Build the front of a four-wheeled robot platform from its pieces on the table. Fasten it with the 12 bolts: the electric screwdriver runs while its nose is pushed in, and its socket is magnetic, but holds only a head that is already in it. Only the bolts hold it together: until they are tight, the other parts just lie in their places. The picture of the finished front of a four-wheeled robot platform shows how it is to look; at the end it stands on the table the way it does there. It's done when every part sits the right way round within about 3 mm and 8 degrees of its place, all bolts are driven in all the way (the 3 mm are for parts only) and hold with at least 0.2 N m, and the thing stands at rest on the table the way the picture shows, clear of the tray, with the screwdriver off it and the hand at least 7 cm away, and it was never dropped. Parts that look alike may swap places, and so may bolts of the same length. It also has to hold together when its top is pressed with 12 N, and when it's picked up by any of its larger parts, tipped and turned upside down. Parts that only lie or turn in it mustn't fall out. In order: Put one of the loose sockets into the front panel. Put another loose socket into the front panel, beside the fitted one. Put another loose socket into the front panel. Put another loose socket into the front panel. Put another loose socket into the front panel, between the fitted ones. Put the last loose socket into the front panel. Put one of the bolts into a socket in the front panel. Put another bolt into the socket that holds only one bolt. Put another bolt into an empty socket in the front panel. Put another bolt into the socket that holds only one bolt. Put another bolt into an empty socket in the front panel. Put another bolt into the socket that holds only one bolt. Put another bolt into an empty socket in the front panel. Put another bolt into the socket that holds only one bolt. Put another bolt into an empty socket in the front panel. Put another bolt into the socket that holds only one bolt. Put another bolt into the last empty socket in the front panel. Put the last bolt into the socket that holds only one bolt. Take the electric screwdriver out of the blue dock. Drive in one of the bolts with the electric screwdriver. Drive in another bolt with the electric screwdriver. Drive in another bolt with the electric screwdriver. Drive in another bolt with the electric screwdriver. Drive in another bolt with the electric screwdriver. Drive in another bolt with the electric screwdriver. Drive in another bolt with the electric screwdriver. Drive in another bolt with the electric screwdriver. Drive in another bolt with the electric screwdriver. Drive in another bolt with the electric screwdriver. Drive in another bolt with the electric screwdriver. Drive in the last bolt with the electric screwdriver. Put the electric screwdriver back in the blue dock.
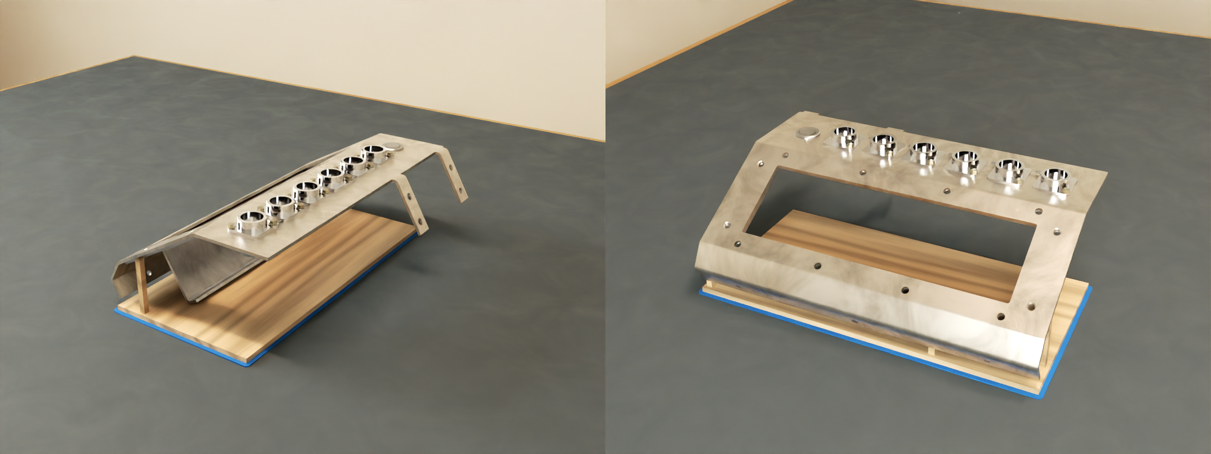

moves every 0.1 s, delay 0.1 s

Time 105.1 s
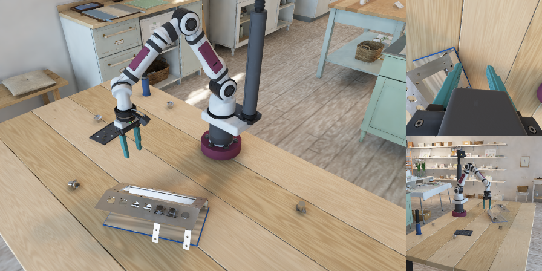C537 R433680473501600498564500577046

R490503555502513500500
R491503555502513501500
R492503556502513501500
R492502556502513500500
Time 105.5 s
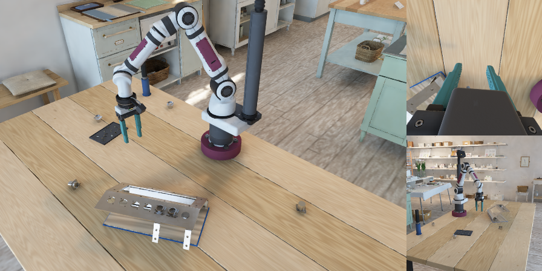C537 R429681495501600498577501564046

R492500556501513500500
R493500555501513500500
R494502554502513500500
R496503554502513500500
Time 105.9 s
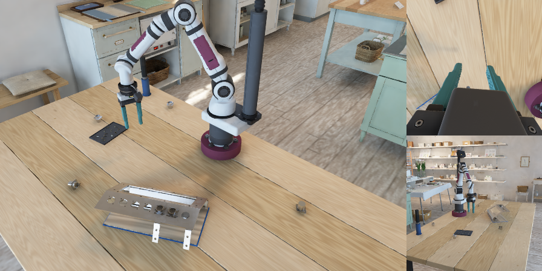C537 R426681518501600498588500548046

R498502556502512500500
R501502559502513500500
R503503560501513500500
R505506558501513500500
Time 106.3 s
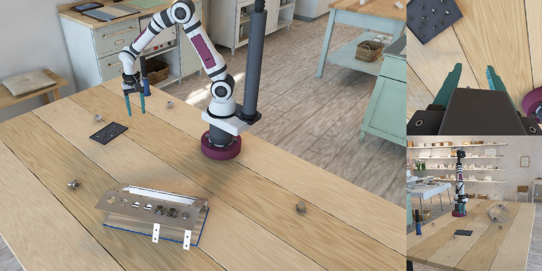C537 R426682541500600498595500532046

R508507556502513500500
R511508556502513500500
R514509555502513500500
R518509553501513500500
